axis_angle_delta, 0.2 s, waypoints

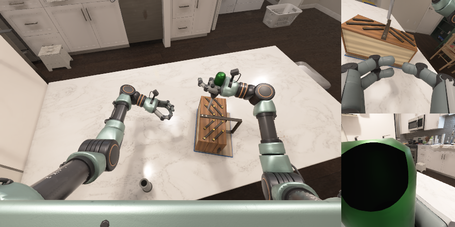R 573 -117 359, 34 94 -1, 94 -34 -2, 0, tips 0 5 137, 12 -31 60, -12 -32 62. L 527 -12 183, -24 -91 -33, -95 15 29, 11, tips 0 15 130, 12 -13 131, -12 -14 131. Base. Head 0 56. Camera 126 -2 785, 56 0 -83, 0 -100 0

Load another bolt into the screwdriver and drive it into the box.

right position: -0.1 0.0 -2.3; rotation: -0.79 0.45 0.41 1.2; thumb: 0.0 1.3 -0.7; index: 0.0 4.3 -3.9; middle: 0.0 4.2 -4.2
left position: -1.2 3.1 -1.3; rotation: 0.11 -0.85 -0.51 14.6; gripper: 1.0; thumb: 0.0 -0.1 0.0; index: 0.0 0.0 0.0; middle: 0.0 0.0 0.0
base: 0.0 0.0 0.0
head: 0.0 0.1
